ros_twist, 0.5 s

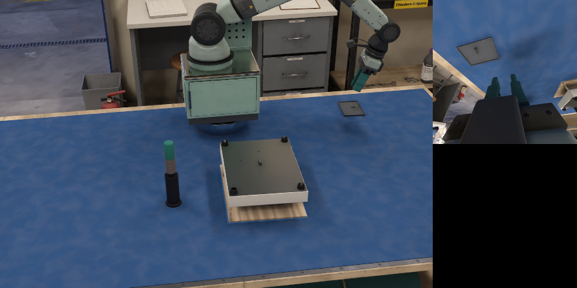R 49 484 135, -6 -35 -93, 99 -15 0, 27. Camera 1823 -196 1024, -85 8 -52, 11 99 -3

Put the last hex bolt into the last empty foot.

twist: {linear: {x: -0.138, y: 0.065, z: -0.117}, angular: {x: -0.12, y: 0.02, z: -0.27}}
gripper: {position: 0.026}
